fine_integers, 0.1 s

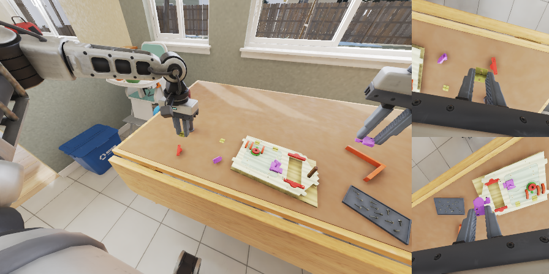R 441 -229 281, 0 0 -100, 32 95 0, 17. L 440 229 163, 1 0 -100, 4 100 0, 21. Base. Head 20 42. Camera 119 28 471, 70 25 -67, 34 -94 0
44079,-22853,28059,-5047,-30995,-25,1703,44038,22929,16270,562,31355,-65,2058,0,0,0,3419,7322

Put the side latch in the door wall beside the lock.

44078,-22852,28062,-5046,-30995,-25,0,44145,22330,16070,630,31354,-65,0,0,-1,3,3419,7322
